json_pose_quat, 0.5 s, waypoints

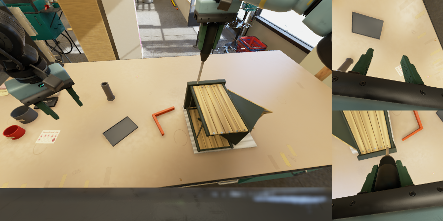R 618 -140 370, 1 1 -100, -11 99 0, 36. L 421 301 272, -1 1 -100, -73 68 1, 60. Base. Head 0 52. Camera 176 0 575, 62 0 -79, 0 -100 0
{"right": {"position": [0.618, -0.140, 0.370], "rotation": [0.005, -0.056, 0.998, 0.002], "gripper": 0.036}, "left": {"position": [0.421, 0.301, 0.272], "rotation": [0.001, 0.398, -0.917, -0.004], "gripper": 0.060}, "base": [0.000, 0.000, 0.000], "head": [-0.001, 0.908]}

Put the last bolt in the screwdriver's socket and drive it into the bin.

{"right": {"position": [0.619, -0.139, 0.361], "gripper": 0.026}, "left": {"position": [0.420, 0.301, 0.272]}}
